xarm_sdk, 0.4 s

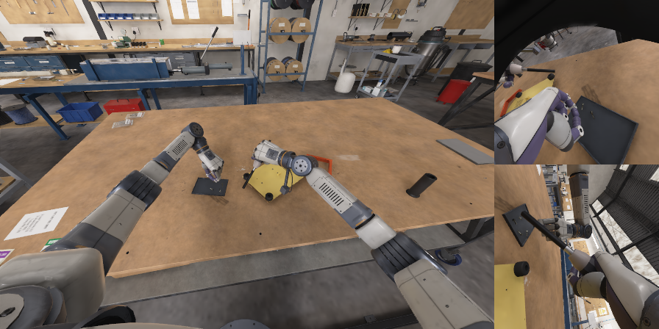R 680 87 147, 73 40 -56, -14 88 45, 0, tips 35 64 103, 20 38 68, 6 37 67, -9 32 63, -22 31 61. L 593 267 38, -9 -3 -100, 41 91 -6, 0, tips 18 -41 105, 20 -54 107, 6 -45 63, -11 -43 56, -22 -42 51. Base. Head 12 42. Camera 132 17 583, 73 15 -67, 20 -98 0
right.set_servo_cartesian([679.6, 87.2, 146.5, 141.3, 44.5, 159.8])
right.set_gripper_position(0)
right.move_thumb(35.2, 64.4, 102.6)
right.move_index(19.7, 38.2, 67.6)
right.move_middle(5.5, 36.8, 67.5)
right.move_ring(-9.1, 32.5, 63.4)
right.move_little(-21.6, 30.6, 61.1)
left.set_servo_cartesian([593.3, 266.8, 38.0, -176.6, -4.1, 155.6])
left.set_gripper_position(0)
left.move_thumb(18.1, -40.6, 105.4)
left.move_index(19.5, -53.7, 107.3)
left.move_middle(6.1, -45.4, 63.0)
left.move_ring(-10.5, -42.7, 56.1)
left.move_little(-22.1, -41.6, 51.1)
base.move(0.0, 0.0, 0.0)
head.move(11.8, 41.9)

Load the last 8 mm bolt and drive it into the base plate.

right.set_servo_cartesian([679.2, 87.0, 147.3, 141.5, 44.3, 159.9])
right.move_thumb(34.7, 65.6, 102.0)
right.move_index(20.6, 46.2, 56.6)
right.move_middle(4.5, 45.7, 58.4)
right.move_ring(-11.1, 43.5, 53.3)
right.move_little(-21.4, 38.8, 46.9)
left.set_servo_cartesian([592.9, 266.7, 38.0, -176.6, -4.1, 155.6])
left.set_gripper_position(4)
left.move_thumb(18.3, -44.2, 103.6)
left.move_index(19.4, -49.8, 105.2)
left.move_middle(6.1, -45.5, 63.0)
left.move_ring(-10.7, -42.8, 55.8)
left.move_little(-21.6, -41.7, 51.3)
base.move(0.0, 0.1, 0.0)
head.move(11.7, 41.9)
